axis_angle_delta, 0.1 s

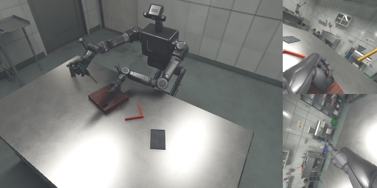R 794 -124 370, 67 74 3, 66 -58 -47, 0, tips 65 95 80, 22 48 74, 5 46 74, -12 44 73, -30 50 75. L 661 -66 126, 82 -45 -36, -52 -85 -12, 0, tips 18 -40 106, 19 -52 108, 7 -45 64, -10 -43 57, -21 -41 51. Base. Camera 1366 722 1059, -61 -41 -68, -57 82 1

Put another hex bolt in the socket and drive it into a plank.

right position: 0.1 -0.3 0.2; rotation: 0.46 0.80 -0.38 1.3; thumb: -0.1 0.0 0.0; index: 0.0 0.0 -0.2; middle: 0.0 0.0 -0.3; ring: 0.0 0.0 -0.3; little: 0.0 0.0 -0.1
left position: -0.1 -1.4 0.1; rotation: -0.31 -0.88 -0.35 2.1; thumb: 0.0 -0.4 -0.2; index: 0.1 0.4 -0.2; middle: 0.0 0.0 -0.1; ring: 0.0 0.0 0.0; little: 0.1 0.0 0.0
base: 0.0 0.0 0.0
